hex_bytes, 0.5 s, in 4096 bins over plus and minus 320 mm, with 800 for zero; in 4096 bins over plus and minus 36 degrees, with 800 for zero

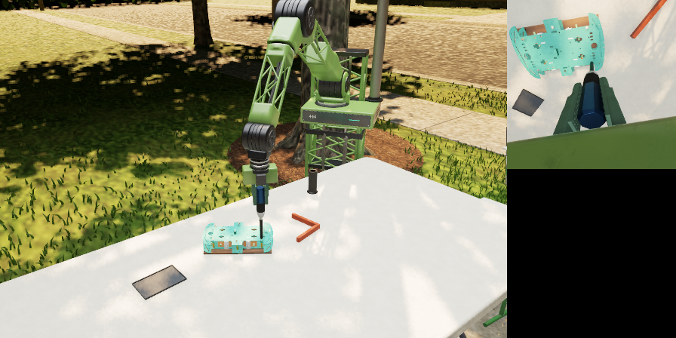R 7 694 1252, 0 100 0, 99 0 10, 28. Base. Camera 1641, -1 41 91, 100 2 0

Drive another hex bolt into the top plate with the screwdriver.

7EF7FF808800800800DC0800800800
